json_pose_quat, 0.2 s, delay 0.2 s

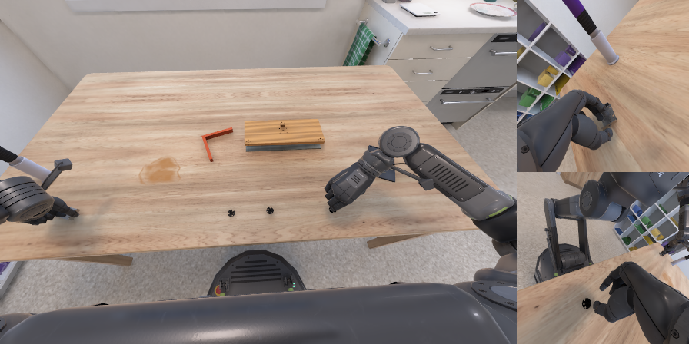R 288 -256 61, 0 1 -100, -54 84 1, 12, tips 15 28 124, 15 66 126, 7 43 74, -10 40 66, -21 39 60. L 320 569 26, -1 1 -100, -27 -96 -1, 21, tips 15 -29 124, 24 -65 125, 6 -66 125, -10 -40 66, -22 -39 59. Base. Head -3 53. Camera 108 -3 553, 53 -4 -85, -6 -100 1
{"right": {"position": [0.288, -0.256, 0.061], "rotation": [0.001, 0.284, -0.959, -0.005], "gripper": 0.012, "thumb": [0.015, 0.028, 0.124], "index": [0.015, 0.066, 0.126], "middle": [0.007, 0.043, 0.074], "ring": [-0.010, 0.040, 0.066], "little": [-0.021, 0.039, 0.060]}, "left": {"position": [0.320, 0.569, 0.026], "rotation": [0.004, -0.991, 0.137, 0.004], "gripper": 0.021, "thumb": [0.015, -0.029, 0.124], "index": [0.024, -0.065, 0.125], "middle": [0.006, -0.066, 0.125], "ring": [-0.010, -0.040, 0.066], "little": [-0.022, -0.039, 0.059]}, "base": [0.000, 0.000, 0.000], "head": [-0.059, 0.922]}

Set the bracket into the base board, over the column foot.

{"right": {"middle": [0.007, 0.044, 0.074], "ring": [-0.010, 0.041, 0.066]}, "left": {"position": [0.319, 0.568, 0.016], "gripper": 0.022, "little": [-0.021, -0.039, 0.059]}}
